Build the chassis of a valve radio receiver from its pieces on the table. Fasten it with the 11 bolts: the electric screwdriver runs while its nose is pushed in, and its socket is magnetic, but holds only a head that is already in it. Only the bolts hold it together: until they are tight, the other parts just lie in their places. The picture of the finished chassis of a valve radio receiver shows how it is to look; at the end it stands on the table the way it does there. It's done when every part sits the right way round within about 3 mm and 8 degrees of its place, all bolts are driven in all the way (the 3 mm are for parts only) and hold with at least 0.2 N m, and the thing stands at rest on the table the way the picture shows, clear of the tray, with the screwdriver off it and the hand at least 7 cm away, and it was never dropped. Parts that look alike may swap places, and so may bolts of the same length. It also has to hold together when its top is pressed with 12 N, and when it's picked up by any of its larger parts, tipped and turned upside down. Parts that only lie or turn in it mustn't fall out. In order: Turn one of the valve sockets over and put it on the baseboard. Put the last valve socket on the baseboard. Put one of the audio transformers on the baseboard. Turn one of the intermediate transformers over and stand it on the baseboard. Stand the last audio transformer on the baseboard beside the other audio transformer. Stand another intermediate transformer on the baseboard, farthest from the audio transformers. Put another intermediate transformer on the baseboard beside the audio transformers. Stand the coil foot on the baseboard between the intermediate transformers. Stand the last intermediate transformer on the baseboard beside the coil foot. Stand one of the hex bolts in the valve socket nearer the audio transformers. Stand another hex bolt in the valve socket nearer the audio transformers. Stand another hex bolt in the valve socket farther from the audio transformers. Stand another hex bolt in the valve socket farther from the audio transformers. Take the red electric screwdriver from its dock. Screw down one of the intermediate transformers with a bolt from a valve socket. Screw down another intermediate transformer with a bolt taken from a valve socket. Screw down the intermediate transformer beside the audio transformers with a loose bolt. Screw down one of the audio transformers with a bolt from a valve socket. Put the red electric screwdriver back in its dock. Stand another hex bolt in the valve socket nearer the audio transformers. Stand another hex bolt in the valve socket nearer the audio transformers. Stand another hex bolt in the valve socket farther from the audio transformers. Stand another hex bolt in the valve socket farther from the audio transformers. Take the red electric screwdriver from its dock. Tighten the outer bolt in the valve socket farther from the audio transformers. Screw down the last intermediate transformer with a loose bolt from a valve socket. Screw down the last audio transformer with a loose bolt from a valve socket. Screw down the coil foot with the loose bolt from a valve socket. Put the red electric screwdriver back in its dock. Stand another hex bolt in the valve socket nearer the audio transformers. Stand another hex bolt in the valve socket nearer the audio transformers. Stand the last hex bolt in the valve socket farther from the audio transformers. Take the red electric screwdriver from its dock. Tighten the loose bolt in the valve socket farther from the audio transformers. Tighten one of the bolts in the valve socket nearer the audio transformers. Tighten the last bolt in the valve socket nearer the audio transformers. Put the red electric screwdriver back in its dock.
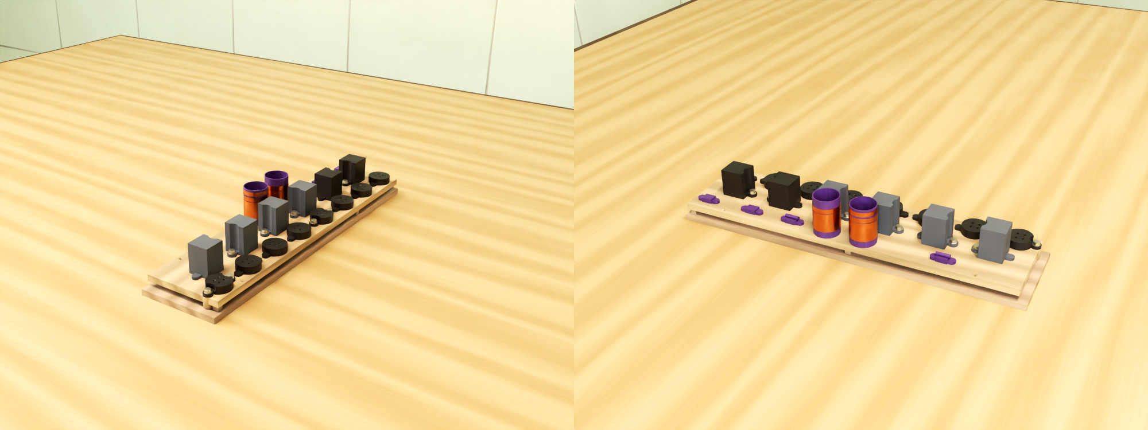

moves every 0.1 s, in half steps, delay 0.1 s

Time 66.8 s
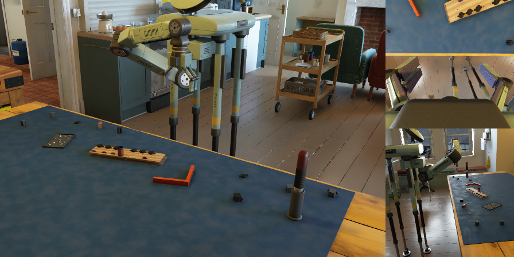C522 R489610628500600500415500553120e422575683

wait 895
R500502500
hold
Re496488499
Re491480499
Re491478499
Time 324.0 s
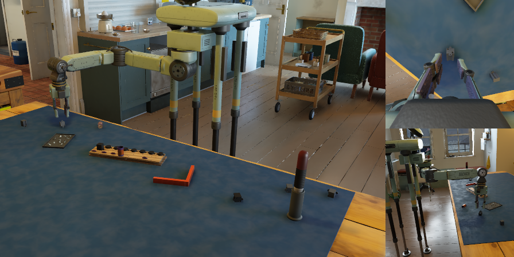C522 R343661690497600506413500450034e406602751

R493494512434500462500
R493492512437500465500
R494492508442500468500
R495504506457500476500
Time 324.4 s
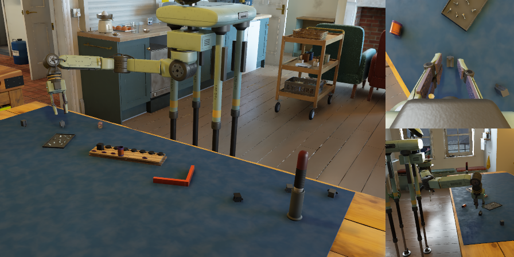C522 R341659693524588459414500450034e408615756

R496520501480500489500
R498520501
hold
hold
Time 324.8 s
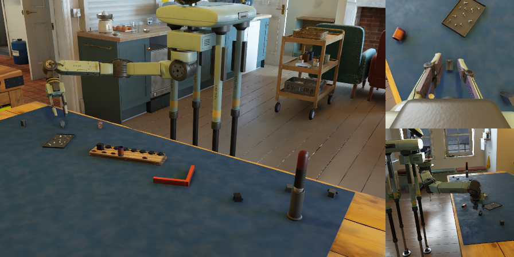C522 R341662693530579447414500450034e407621754

hold
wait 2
R500500500499500498500
hold
hold
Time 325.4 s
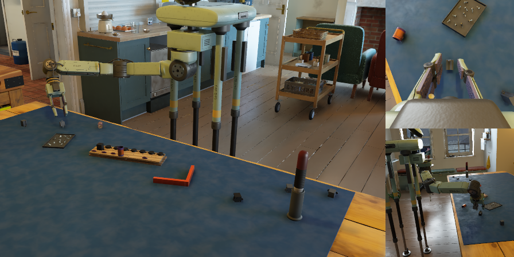C522 R341662693531579447413500450034e407621754

hold
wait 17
R500504500
R500516500
R498528501
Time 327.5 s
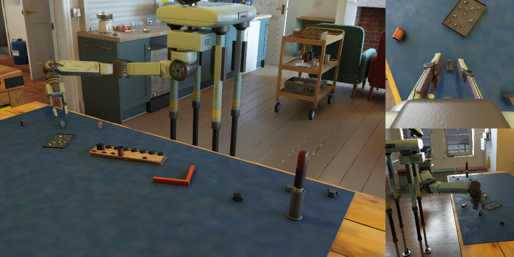C522 R341663693531579447414500450034e407621754

R496532501
R496530501
R499530502
R501526502
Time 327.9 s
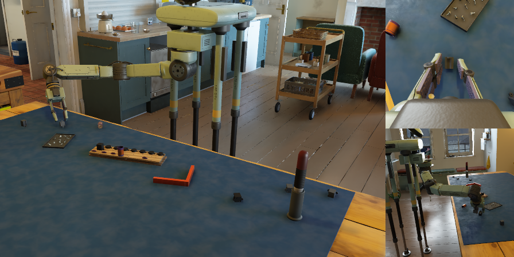C522 R340670693531579447414500450034e407624753

R501514502
R501504502
R501500502500500500477
hold
